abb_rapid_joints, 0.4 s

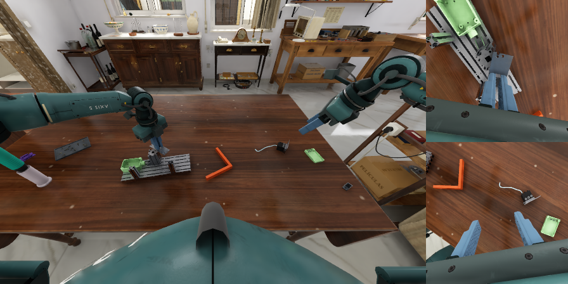R joints 89 73 -80 106 -82 74 -12, 480 -315 258, 30 30 -91, 70 -71 0, 60. L joints 94 41 -108 87 -86 75 102, 515 226 126, 0 0 -100, 84 -54 0, 7. Torso joints 382. Base. Head 0 45. Camera 110 0 552, 71 0 -71, 0 -100 0
T_ROB_R: MoveAbsJ [89.4,73.3,-80.3,105.8,-82.3,74.3,-12.4], vmax, fine, tool0;
T_ROB_R: g_MoveTo 59.7;
T_ROB_L: MoveAbsJ [94.3,41.1,-107.7,87.2,-85.8,75.3,102.4], vmax, fine, tool0;
T_ROB_L: g_MoveTo 6.8;
Set_torso [381.9];
Set_base [0.0,0.0,0.0];
Set_head [0.0,45.1];

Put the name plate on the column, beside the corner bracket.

T_ROB_R: MoveAbsJ [89.3,73.3,-80.4,105.9,-82.4,74.1,-12.4], vmax, fine, tool0;
T_ROB_L: MoveAbsJ [96.4,48.1,-110.0,97.8,-87.5,74.3,132.0], vmax, fine, tool0;
T_ROB_L: g_MoveTo 0.2;
Set_torso [383.4];
Set_base [0.0,0.2,0.0];
